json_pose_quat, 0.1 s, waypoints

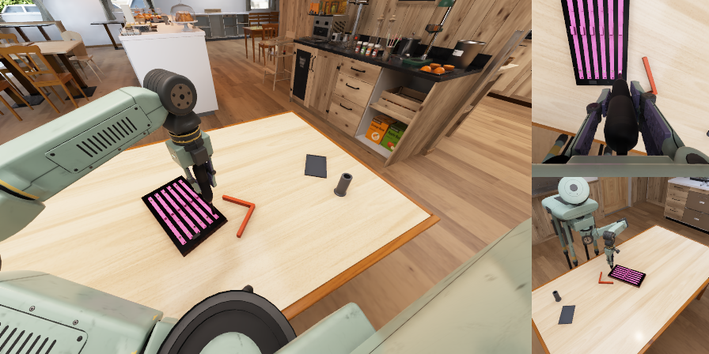R 615 -27 184, 0 1 -100, 36 -93 -1, 31. Base. Head -26 45. Camera 229 -36 551, 63 -31 -71, -44 -90 0
{"arm": {"position": [0.615, -0.027, 0.184], "rotation": [0.003, -0.983, -0.184, -0.001], "gripper": 0.031}, "base": [0.000, 0.000, 0.000], "head": [-0.456, 0.787]}

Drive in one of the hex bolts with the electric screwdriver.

{"arm": {"position": [0.622, -0.024, 0.183], "rotation": [0.004, -0.983, -0.183, -0.001], "gripper": 0.001}, "base": [0.000, 0.000, 0.001], "head": [-0.440, 0.787]}
